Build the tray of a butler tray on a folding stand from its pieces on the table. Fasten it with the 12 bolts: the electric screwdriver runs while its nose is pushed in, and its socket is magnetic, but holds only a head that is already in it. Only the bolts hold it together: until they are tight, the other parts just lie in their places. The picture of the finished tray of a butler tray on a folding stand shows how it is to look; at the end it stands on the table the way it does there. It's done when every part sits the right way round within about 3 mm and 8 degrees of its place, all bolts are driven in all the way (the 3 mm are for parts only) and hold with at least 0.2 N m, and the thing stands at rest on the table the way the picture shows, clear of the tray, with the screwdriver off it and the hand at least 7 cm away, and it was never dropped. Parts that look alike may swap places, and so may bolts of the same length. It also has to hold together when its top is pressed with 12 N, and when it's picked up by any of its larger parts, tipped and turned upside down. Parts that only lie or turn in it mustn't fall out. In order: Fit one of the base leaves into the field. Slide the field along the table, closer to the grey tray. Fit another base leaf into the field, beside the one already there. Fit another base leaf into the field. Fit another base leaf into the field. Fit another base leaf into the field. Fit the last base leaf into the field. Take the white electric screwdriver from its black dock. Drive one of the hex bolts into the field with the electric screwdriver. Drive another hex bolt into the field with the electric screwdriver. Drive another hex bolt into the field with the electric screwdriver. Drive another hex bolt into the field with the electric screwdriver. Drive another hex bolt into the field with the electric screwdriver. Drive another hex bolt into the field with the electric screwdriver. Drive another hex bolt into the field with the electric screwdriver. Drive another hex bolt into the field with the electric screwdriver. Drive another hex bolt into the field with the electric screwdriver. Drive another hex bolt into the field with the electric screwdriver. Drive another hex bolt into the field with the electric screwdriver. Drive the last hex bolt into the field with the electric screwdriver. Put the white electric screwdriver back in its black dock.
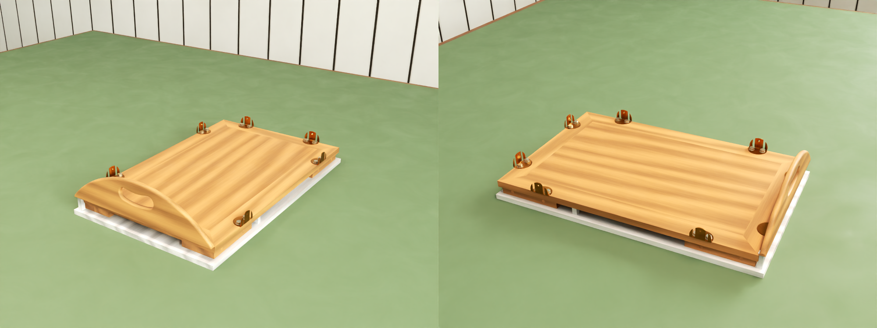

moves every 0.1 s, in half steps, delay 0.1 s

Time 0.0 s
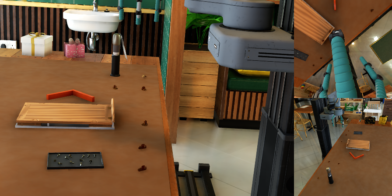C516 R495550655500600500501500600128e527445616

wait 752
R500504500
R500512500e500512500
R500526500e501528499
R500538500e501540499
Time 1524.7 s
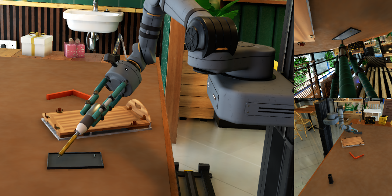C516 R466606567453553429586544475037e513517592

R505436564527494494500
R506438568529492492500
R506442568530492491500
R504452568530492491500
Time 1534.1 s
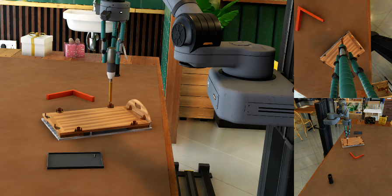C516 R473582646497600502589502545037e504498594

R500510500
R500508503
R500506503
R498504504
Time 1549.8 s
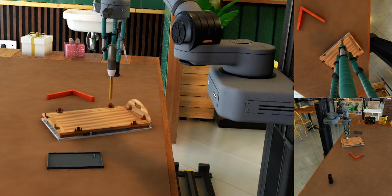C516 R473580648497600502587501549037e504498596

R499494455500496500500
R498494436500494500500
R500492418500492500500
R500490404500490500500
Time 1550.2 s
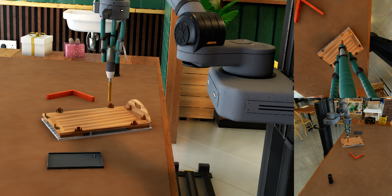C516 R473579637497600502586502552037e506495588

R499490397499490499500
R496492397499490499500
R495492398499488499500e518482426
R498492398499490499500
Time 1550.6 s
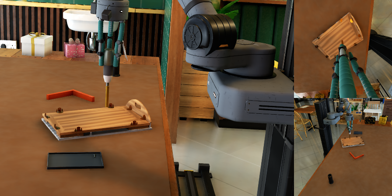C516 R472578615496600502581502558037e510488571

R500492398499490499500
R499494400499490499500
R499500400499490499500
R496504399499490499500
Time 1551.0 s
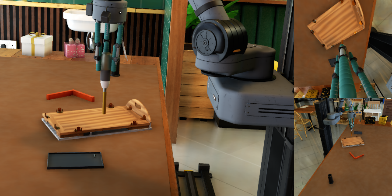C516 R472577593496600502576502564037e515484555

R495506398499488499500
R493508399499488499500
R495512401500490500500
R497516404500490500500
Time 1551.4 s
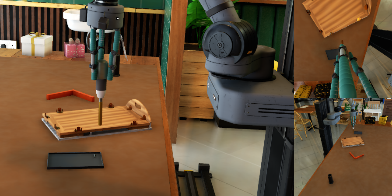C516 R471579571497600502571501571037e518481543

R498516414499492501500
R501516428497492500500
R502512449
R501508469500496500500
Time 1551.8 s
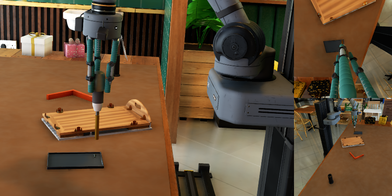C516 R471583554497600501566501575037e521481534

R501504483
hold
hold
hold
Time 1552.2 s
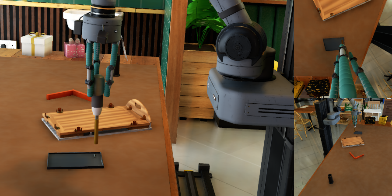C516 R471584551496600501565501576037e521481532

hold
hold
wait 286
R500504497
R502510493
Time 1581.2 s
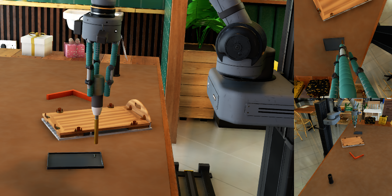C516 R470584551496600501565501576037e521481532

R502520490
R500528489
R499528490
R497522494
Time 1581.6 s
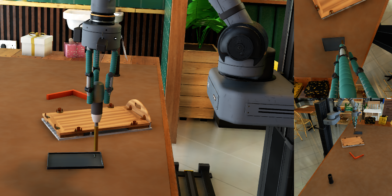C516 R471589549497600501565501576037e520482532

R497514497
R494506497500504500500
R487504493499510501500
R479504487499516501500
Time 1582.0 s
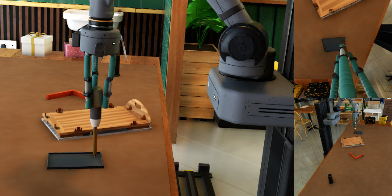C516 R470592548497600501567501574037e518484531

R474502481500522500500
R470502476500526500500
R467502474499528501500
R468502475499528501500
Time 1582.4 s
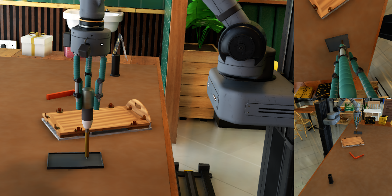C516 R464592544498600502579500562037e514486530

R468502475499528501500
R467504473500528503500
R467504474500528503500
R465504475499528501500
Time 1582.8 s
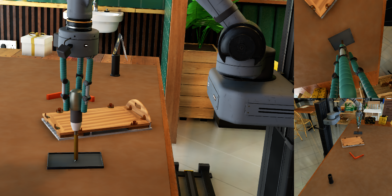C516 R457592538498600503590501544037e510488527

R463504475497528503500
R461502473497528503500
R464502473499528501500
R465502475500526503500
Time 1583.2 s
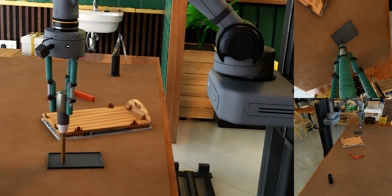C516 R449591533498600503597501524037e504491525

R471502478500520503500
R481502480499514501500
R489504486
R492504491
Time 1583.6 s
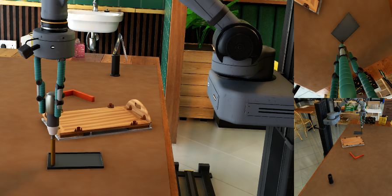C516 R444591528498600503599501511037e500494523

hold
R499502499
R499500499
R499496499
R503490503497500503500
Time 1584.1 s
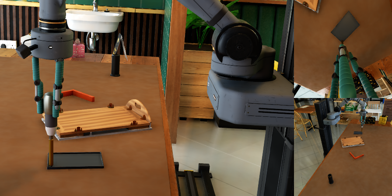C516 R444591528498600503599501511037e499495522

R507484510496502504500
R515484519488502508500
R523492528481502512500
R530500538474502516500
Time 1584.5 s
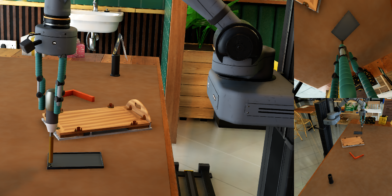C516 R445589529494600499599506510037e503492525

R533504543473502518500e545488551
R531508545473504518500
R531514545473504518500
R530520543471502516500
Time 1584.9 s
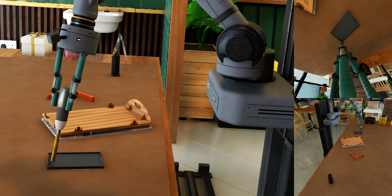C516 R452591538481596479598521506037e513489536

R527522540470502517500
R526524539471502519500
R527526538471502519500
R527528535471502519500e513550578
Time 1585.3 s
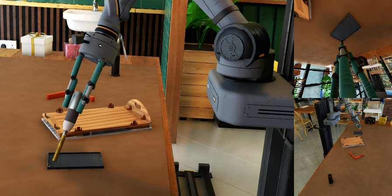C516 R457596547467585459594535497037e516493550

R526528536471502519500
R527532535473502518500e501558589
R524536535473504518500
R520538533471502516500e499574592
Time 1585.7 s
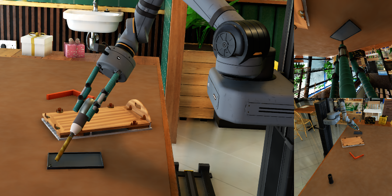C516 R463602555456569442588546487037e518505569

R519536529471502516500e497578590
R513530523480502514500
R509522513487502509500
R504510504493500504500
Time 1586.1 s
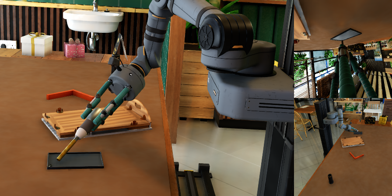C516 R467610561447550431582552475037e518521587

R501502501
R500500500500500500500
hold
hold
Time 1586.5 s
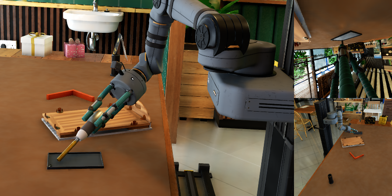C516 R467611562446547430581553474037e518524589

hold
R501500501499500501500
hold
hold
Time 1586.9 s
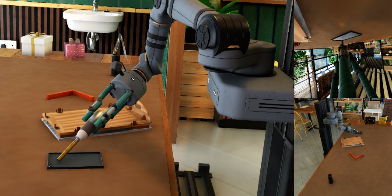C516 R468612562446547430580553474037e518524589

hold
hold
hold
hold
hold
hold
hold
R500498500
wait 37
R499498499
R495500494
R492502488499498499500
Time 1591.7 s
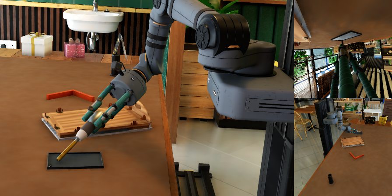C516 R467611562446547430580553474037e518525589

R489502486
R488502490
R492506491
R496508496
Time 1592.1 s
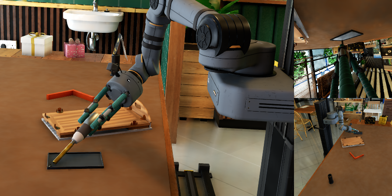C516 R465612559447547429581552474037e516525588

hold
hold
hold
hold
hold
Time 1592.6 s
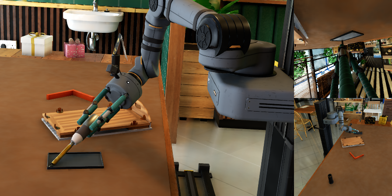C516 R464613558447546429581553474037e515526588

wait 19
R499500496
R497498491
R497498491
R497498494
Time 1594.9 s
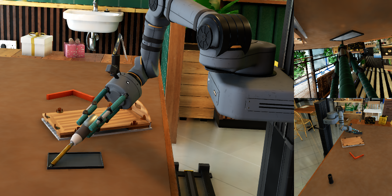C516 R464613557447546429581553474037e515526587

R496498496
R496498496
R499500496496504493500
R501500499491508487500
